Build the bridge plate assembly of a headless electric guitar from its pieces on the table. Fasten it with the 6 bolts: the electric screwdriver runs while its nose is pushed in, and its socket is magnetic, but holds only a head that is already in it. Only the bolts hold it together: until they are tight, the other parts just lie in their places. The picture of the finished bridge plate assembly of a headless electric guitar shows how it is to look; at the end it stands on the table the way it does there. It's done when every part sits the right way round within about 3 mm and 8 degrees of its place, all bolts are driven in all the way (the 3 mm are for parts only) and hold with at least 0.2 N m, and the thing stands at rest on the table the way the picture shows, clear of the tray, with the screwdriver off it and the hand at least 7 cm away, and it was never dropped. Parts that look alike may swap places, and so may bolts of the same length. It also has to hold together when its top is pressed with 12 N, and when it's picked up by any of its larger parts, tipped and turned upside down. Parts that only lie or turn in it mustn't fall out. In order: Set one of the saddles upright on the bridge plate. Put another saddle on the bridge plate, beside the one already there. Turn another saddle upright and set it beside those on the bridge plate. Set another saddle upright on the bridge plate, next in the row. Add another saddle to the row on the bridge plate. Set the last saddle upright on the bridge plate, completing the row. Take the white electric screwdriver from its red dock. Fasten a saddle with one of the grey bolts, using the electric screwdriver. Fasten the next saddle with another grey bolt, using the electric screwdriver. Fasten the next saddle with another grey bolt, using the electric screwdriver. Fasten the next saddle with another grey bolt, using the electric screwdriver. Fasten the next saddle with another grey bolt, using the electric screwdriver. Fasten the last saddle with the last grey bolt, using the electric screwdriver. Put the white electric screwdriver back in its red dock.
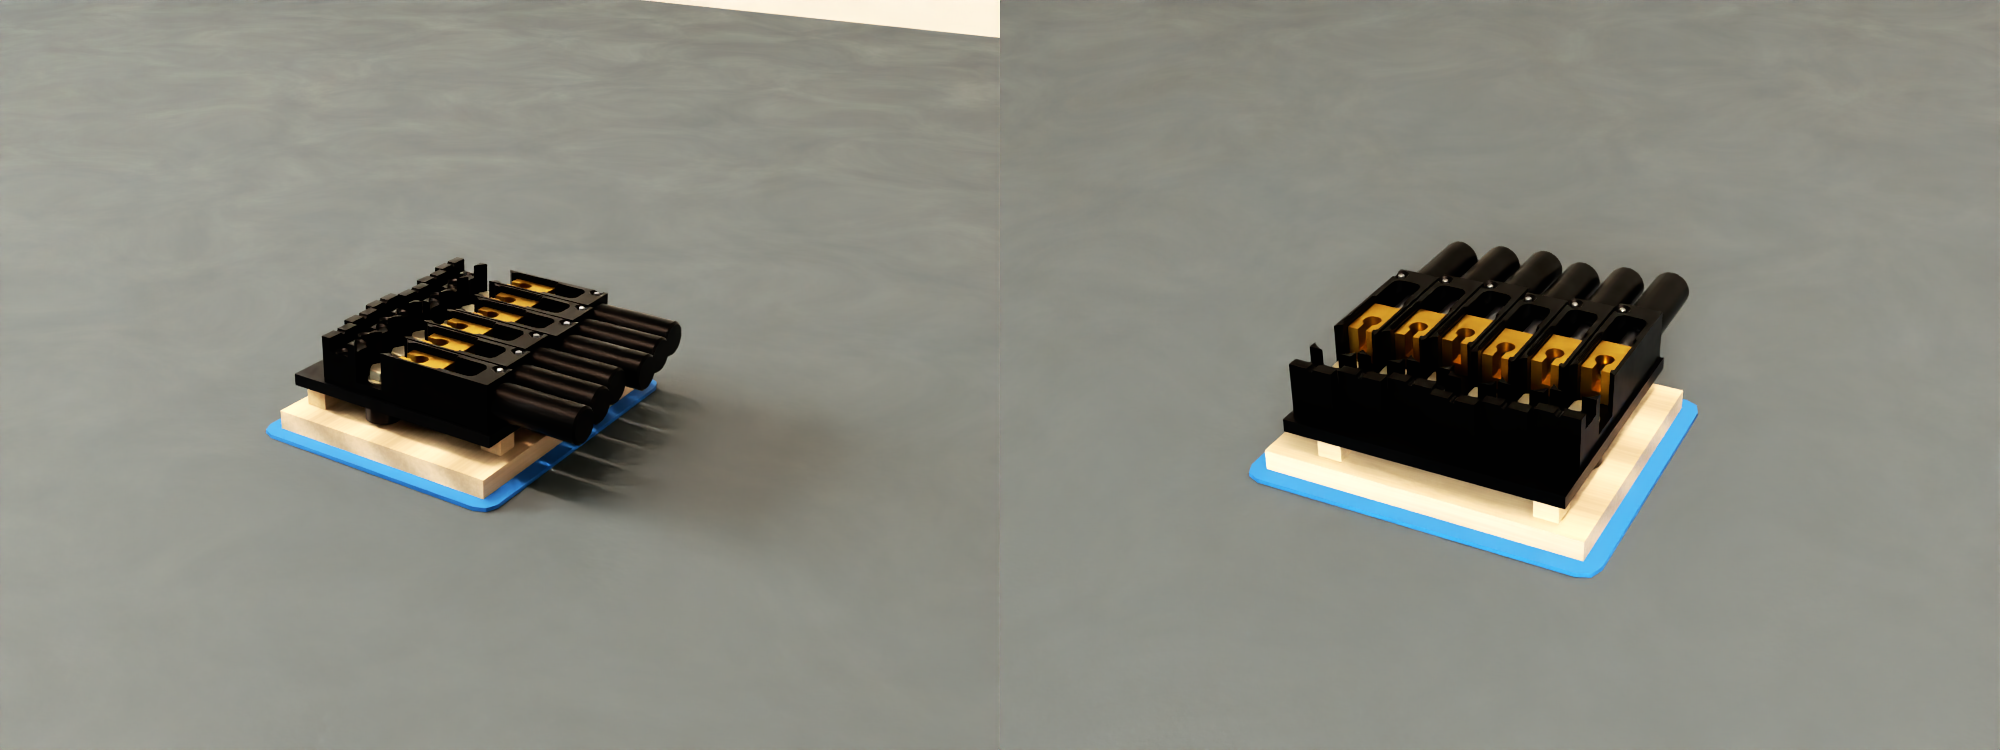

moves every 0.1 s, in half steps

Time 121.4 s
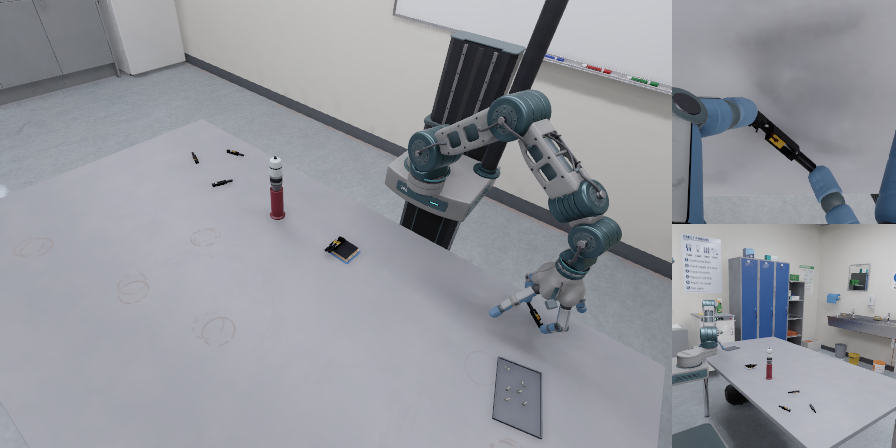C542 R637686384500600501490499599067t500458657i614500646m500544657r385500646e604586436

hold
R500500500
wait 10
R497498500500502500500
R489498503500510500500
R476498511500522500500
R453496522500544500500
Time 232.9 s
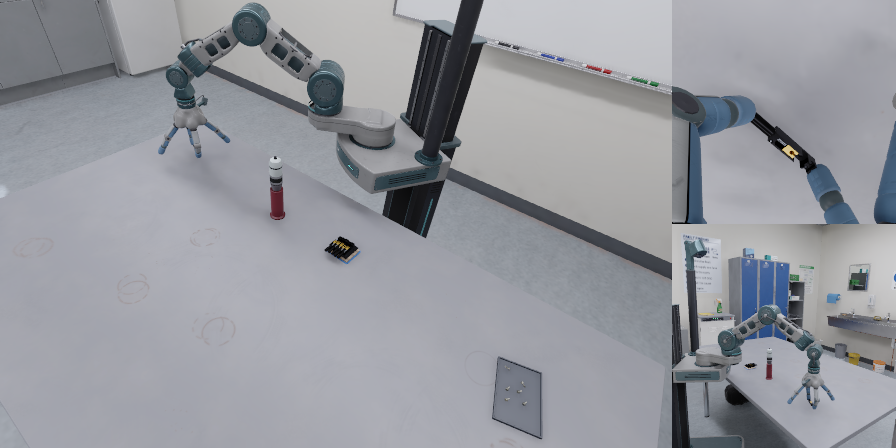C542 R387686546500600500545500411066t500457657i614500646m500542658r386500646e447580542

hold
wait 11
R501500499500498500500
R504498487500496500500
R507498471500492500500
R513498447500486500500
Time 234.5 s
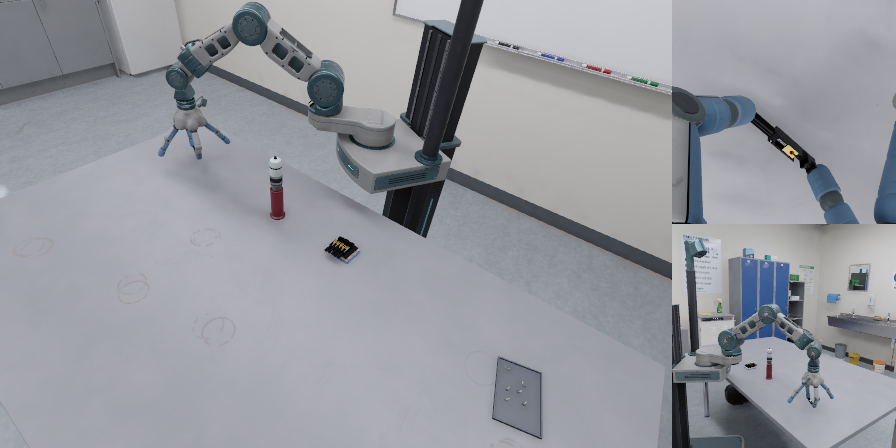C542 R388686543500600500548500412066t500457657i614500646m500542658r386500646e447579540

R521500427500480500500
R523498413500476500500
R526496407500476500500
R527496405500474500500
R527496405500474500500
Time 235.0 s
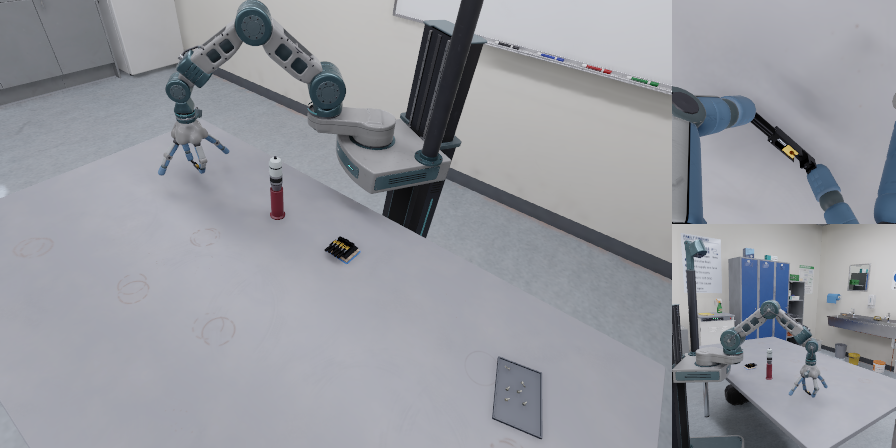C542 R394686520500600500565500424066t500457657i614500646m500542658r386500646e450575528

R529496407499474499500
R529496407499474499500
R530496408500474500500
R532496407500474500500
R532496407500474500500
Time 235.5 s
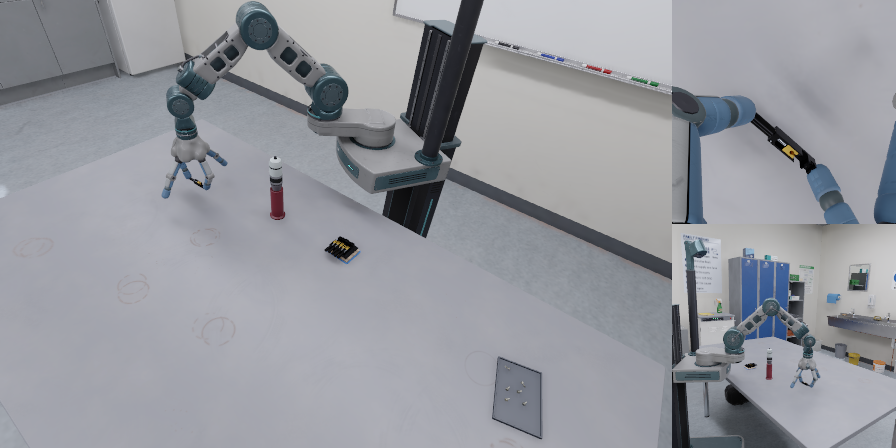C542 R403684492500600500583500444066t500457657i614500646m500542658r386500646e455573514

R532498407500474500500
R534498409499472499500
R537496409499472499500
R540496412500472500500
R544498410500472500500
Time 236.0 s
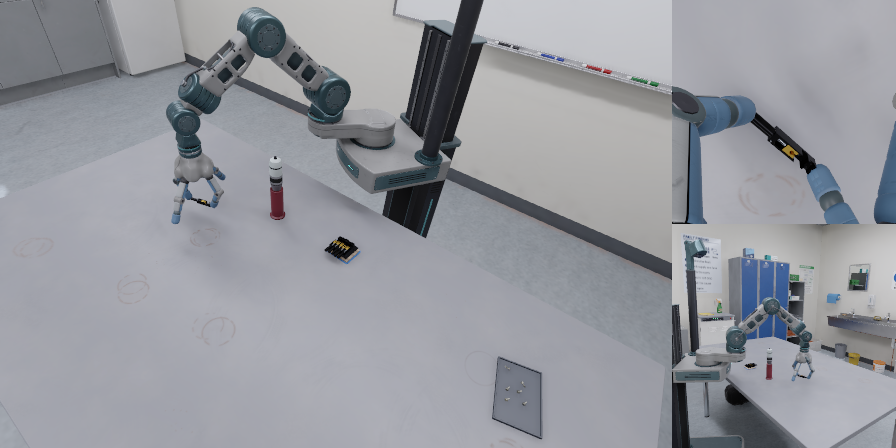C542 R413684468500600500595500468066t500457657i614500646m500542658r386500646e460573500

R546498412500470500500
R547498416500470500500
R550496419500470500500
R555496420500470500500
R560496422499470499500
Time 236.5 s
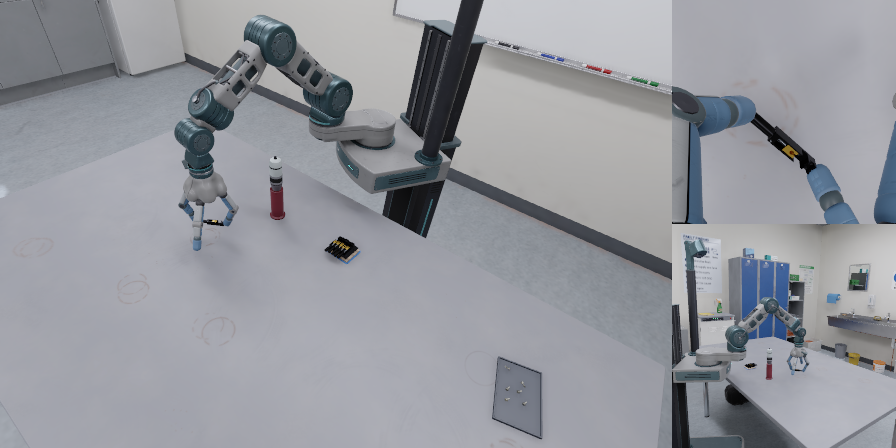C542 R427683446500600500600500495066t500457657i614500646m500542658r386500646e467574487

R566496428499470499500
R569496433499470501500
R574496438499470501500
R578496444500470500500
R583498454501470499500
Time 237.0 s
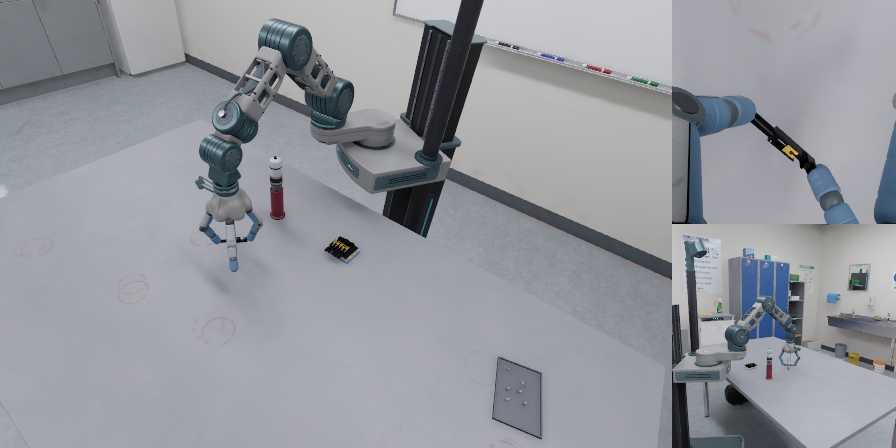C542 R447682429500600500597500523066t500457657i614500646m500542658r386500646e477572477

R591498464500470500500
R595498473499472499500
R597498486499474499500
R596498493500474500500
R598500503500476500500
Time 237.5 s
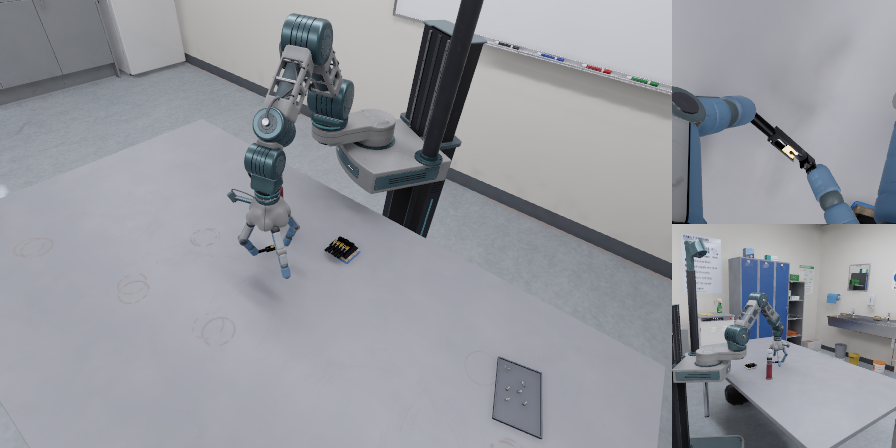C542 R473682424500600500588500547066t500457657i614500646m500542658r386500646e489568474

R598502509501478499500
R597500513501480499500
R597500513501480499500
R597500513500478500500
R597500513500478500500
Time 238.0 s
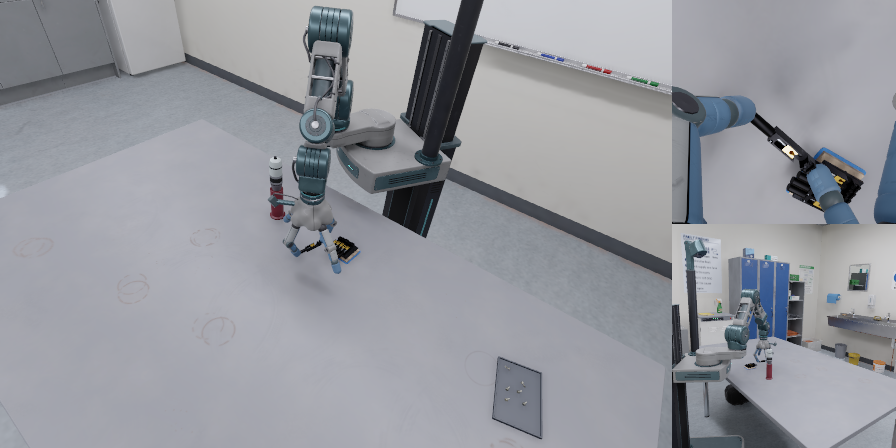C542 R496682427500600500578500562066t500457657i614500646m500542658r386500646e502563475

R598498514501480499500
R597498513501480499500
R592502512500480500500
R583504511500482500500
R554512509501488499500
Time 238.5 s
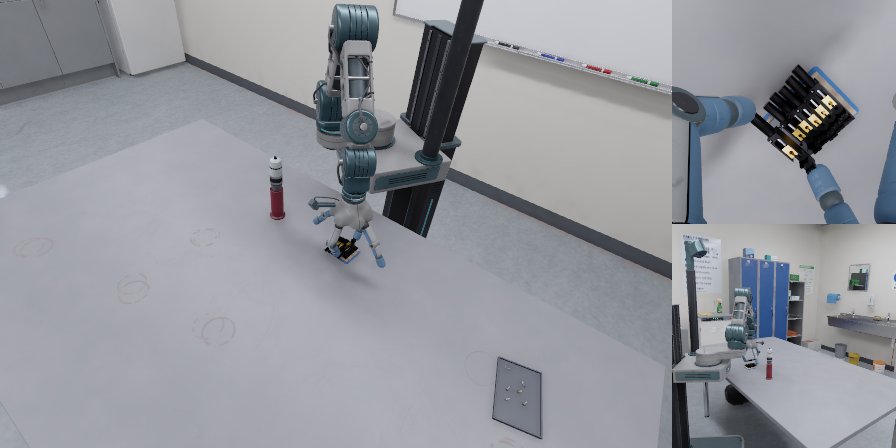C542 R523683431500600500565500576066t500457657i614500646m500542658r386500646e515560475

R524516503501494499500
R506512503
hold
R500500500
hold
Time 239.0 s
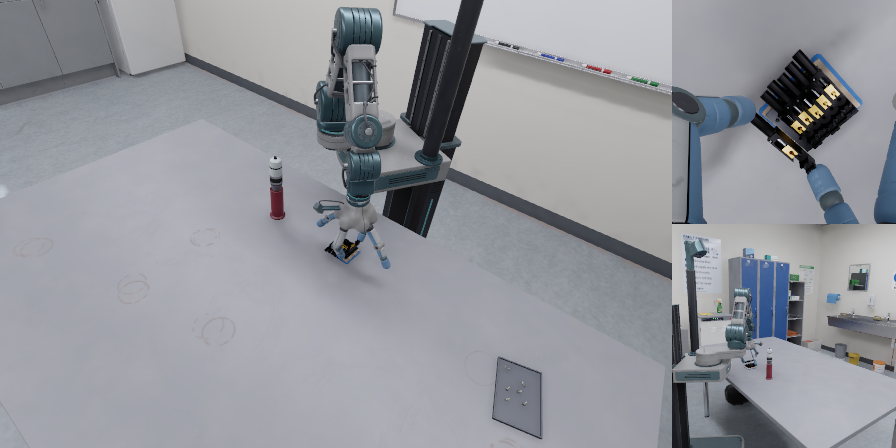C542 R525685432500600501564499577066t500457657i614500646m500542658r386500646e516561473

hold
hold
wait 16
R500506500
R499516501
R497518500
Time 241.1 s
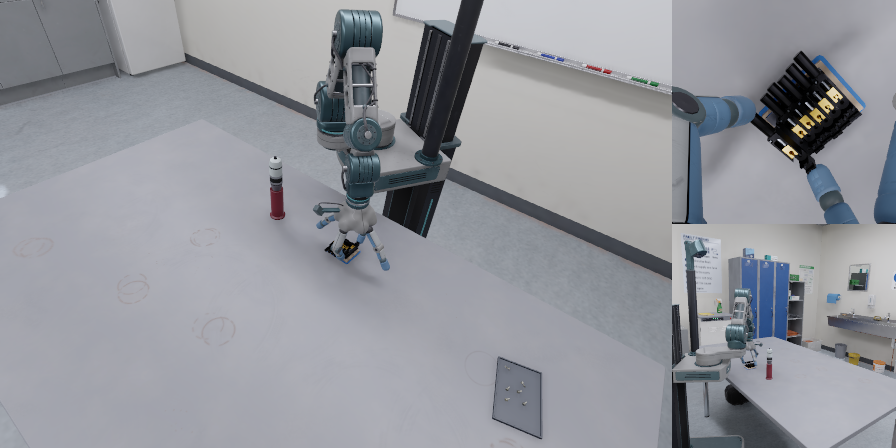C542 R524687432500600501564499577066t500457657i614500646m500542658r386500646e517562471

R496514502
R497508503
R497506503
R499504501
R499504501
